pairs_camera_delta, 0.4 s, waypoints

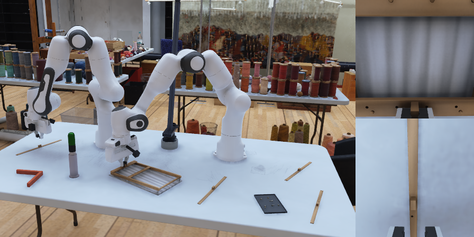R -795 100 2113, -2 96 30, 82 19 -55, 22. L -270 224 1849, 5 97 25, -61 23 -76, 7. Camera 808, 2 -95 -30

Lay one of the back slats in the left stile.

R: position x=+0 y=+0 z=+0 | L: position x=+1 y=+3 z=-1 rotation rx=-0.1 ry=+0.0 rz=+0.0 grip=-7
